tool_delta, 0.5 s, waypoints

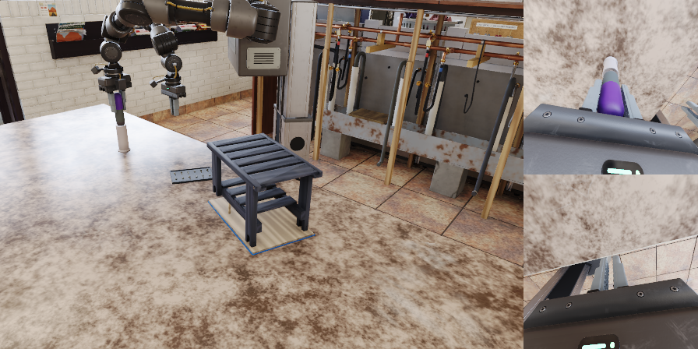R -355 515 1625, 0 100 0, -74 0 67, 9. L -531 449 1455, 0 100 1, 58 0 81, 33. Base. Camera 624, 1 44 90, 100 -3 0

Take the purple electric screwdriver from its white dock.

R500500500500500500501 L500500490500500499467 B500500499
